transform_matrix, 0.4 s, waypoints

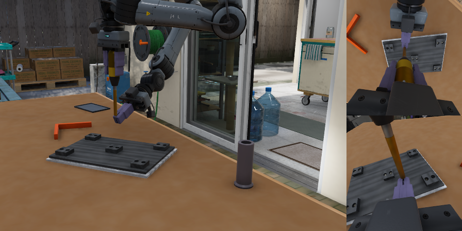R 259 18 87, 73 51 -44, 57 -82 0, 2. L 272 28 242, 2 0 -100, -50 86 -1, 35. Base. Camera 517 1144 400, -36 -90 -26, -93 37 1
right matrix: 0.364 0.573 0.734 0.259 0.254 -0.819 0.514 0.018 0.896 -0.001 -0.444 0.087; gripper: 0.002
left matrix: -0.864 -0.503 0.020 0.272 -0.503 0.864 0.003 0.028 -0.018 -0.007 -1.000 0.242; gripper: 0.035
base: 0.000 0.000 0.000

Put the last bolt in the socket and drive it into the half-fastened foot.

right matrix: 0.364 0.572 0.735 0.260 0.252 -0.820 0.513 0.018 0.897 -0.001 -0.443 0.087; gripper: 0.000
left matrix: -0.842 -0.540 0.011 0.273 -0.540 0.842 0.006 0.027 -0.012 -0.001 -1.000 0.242; gripper: 0.026
